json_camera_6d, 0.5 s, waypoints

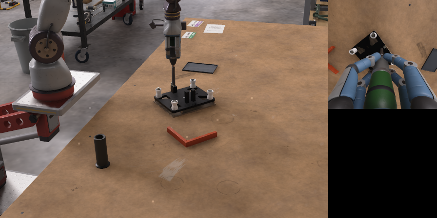R 38 -216 1986, 4 88 47, 8 -47 88, 5, tips 21 -11 145, 18 10 145, -18 4 145, -18 -7 146. Base. Camera 928, -4 -88 -46
{"arm": {"position": [0.038, -0.216, 1.986], "rotation": [-0.996, -0.006, 0.089, 0.082, -0.467, 0.880], "gripper": 0.005, "thumb": [0.021, -0.011, 0.145], "index": [0.018, 0.010, 0.145], "middle": [-0.018, 0.004, 0.145], "ring": [-0.018, -0.007, 0.146]}, "base": [0.000, 0.000, 0.000]}

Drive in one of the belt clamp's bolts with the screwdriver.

{"arm": {"position": [0.037, -0.217, 1.984], "rotation": [-0.996, -0.009, 0.088, 0.082, -0.465, 0.881], "gripper": 0.000, "thumb": [0.019, 0.011, 0.132], "index": [0.018, -0.023, 0.124], "middle": [-0.018, -0.028, 0.122], "ring": [-0.018, 0.025, 0.124]}, "base": [0.000, 0.000, 0.000]}
